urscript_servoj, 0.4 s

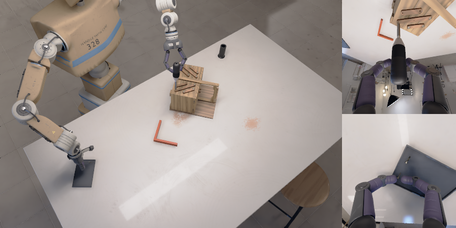R joints 59 68 -80 78 -74 -2 133, 299 -513 774, -10 7 -99, 81 -58 -13, 7, tips 0 -12 130, 0 12 130. L joints 115 18 -99 87 -56 5 33, 528 42 1094, 42 -42 -81, 68 73 -2, 28, tips 0 22 145, 0 -23 146. Torso joints 508. Base. Camera 996 -780 2135, -28 47 -84, 85 52 0
servoj([1.0362, 1.1886, -1.3934, 1.3544, -1.2865, -0.0340, 2.3206]) # right
rq_move(240) # right
set_thumb([0.000, -0.012, 0.130]) # right
set_index([0.000, 0.012, 0.130]) # right
servoj([2.0014, 0.3072, -1.7339, 1.5167, -0.9763, 0.0893, 0.5821]) # left
rq_move(199) # left
set_thumb([0.000, 0.022, 0.145]) # left
set_index([0.000, -0.023, 0.146]) # left
set_torso([0.508])
set_base([0.000, 0.000, 0.0000])

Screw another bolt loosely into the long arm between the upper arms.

rq_move(239) # right
set_thumb([0.000, -0.013, 0.130]) # right
set_index([0.000, 0.012, 0.131]) # right
servoj([1.9918, 0.3101, -1.7361, 1.5239, -0.9703, 0.0776, 0.5815]) # left
rq_move(229) # left
set_thumb([0.000, -0.005, 0.133]) # left
set_index([0.000, 0.018, 0.124]) # left
